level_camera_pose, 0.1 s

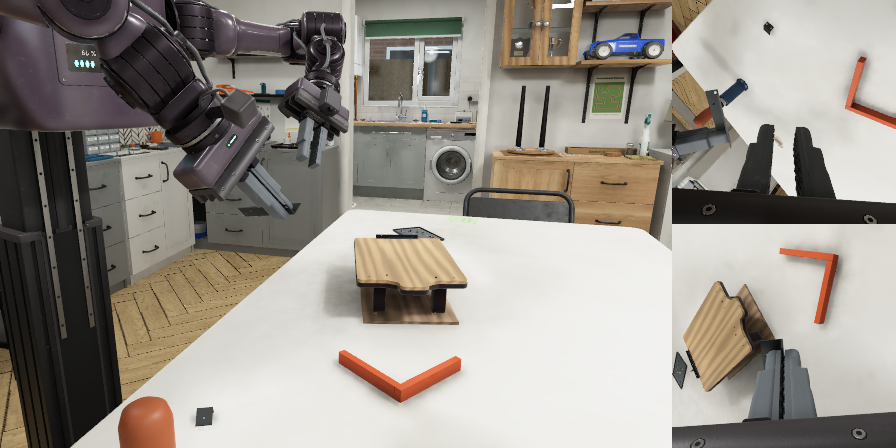R -69 125 571, 55 74 39, -42 64 -64, 1. L -43 87 777, -10 74 -66, 73 51 46, 15. Base. Camera 395, 0 25 97, 100 -1 0
R483531393555574539458564436001 L489522444490574434573551546015 B500500500

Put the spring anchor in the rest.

R483526396558570542472565430000 L485519434489569429568558545015
